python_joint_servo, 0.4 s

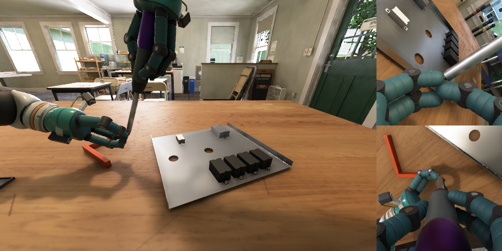R joints 104 32 -56 88 -87 87 22, 477 89 231, -4 35 -94, -56 -78 -26, 19, tips 0 -18 145, 12 17 146, -12 19 147. L joints 54 73 -57 100 -25 41 -137, 465 137 86, 9 -94 -34, -59 -32 74, 0, tips 0 5 129, 12 -4 130, -12 -3 130. Torso joints 429. Base. Head 0 24. Camera 195 0 237, 91 0 -41, 0 -100 0
right.servo_j([1.809, 0.554, -0.971, 1.532, -1.520, 1.526, 0.376])
right.gripper.move(0.019)
right.move_thumb(0.000, -0.018, 0.145)
right.move_index(0.012, 0.017, 0.146)
right.move_middle(-0.012, 0.019, 0.147)
left.servo_j([0.951, 1.277, -0.989, 1.742, -0.437, 0.723, -2.393])
left.gripper.move(0.000)
left.move_thumb(0.000, 0.005, 0.129)
left.move_index(0.012, -0.004, 0.130)
left.move_middle(-0.012, -0.003, 0.130)
torso.move(0.429)
base.move(0.000, 0.000, 0.000)
head.move(0.000, 0.420)

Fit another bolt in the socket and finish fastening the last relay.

right.servo_j([1.808, 0.556, -0.969, 1.535, -1.521, 1.524, 0.377])
right.gripper.move(0.005)
right.move_thumb(0.000, 0.012, 0.128)
right.move_index(0.012, -0.006, 0.135)
right.move_middle(-0.012, -0.008, 0.134)
left.servo_j([0.943, 1.270, -0.987, 1.730, -0.439, 0.729, -2.403])
left.move_thumb(0.000, 0.004, 0.129)
left.move_index(0.012, -0.002, 0.130)
left.move_middle(-0.012, -0.001, 0.129)
head.move(0.000, 0.422)
